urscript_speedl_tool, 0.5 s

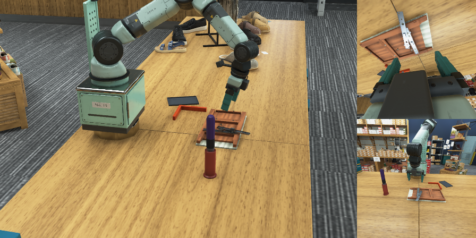R 192 727 1696, -24 96 10, -40 0 -92, 94. Camera 901, -1 43 90, 100 1 0

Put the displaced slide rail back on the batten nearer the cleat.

speedl(in_tool([0.026, -0.135, 0.119, -0.08, -0.13, -0.30]), a=5)
rq_move(0)
